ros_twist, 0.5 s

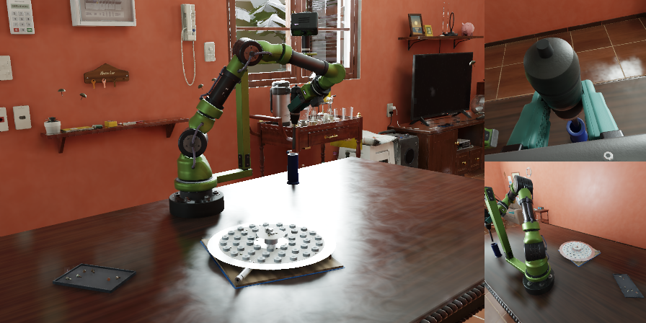R -4 435 1041, -84 1 -55, 0 100 1, 37. Camera 1256 -786 1228, -77 60 -21, 62 79 -3

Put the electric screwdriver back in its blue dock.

twist: {linear: {x: -0.010, y: -0.005, z: -0.037}, angular: {x: 0.00, y: -0.04, z: 0.00}}
gripper: {position: 0.000}
